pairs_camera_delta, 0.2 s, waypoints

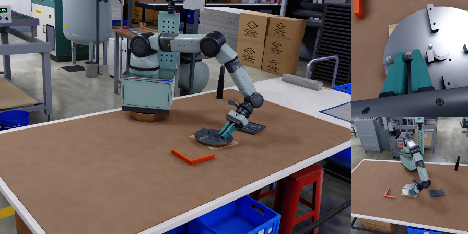R 221 83 1824, -66 73 -17, -56 -33 76, 12. Camera 739, 7 -94 -35

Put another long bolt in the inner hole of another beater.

position x=+2 y=-11 z=-3 rotation rx=+0.3 ry=-0.2 rz=-0.8
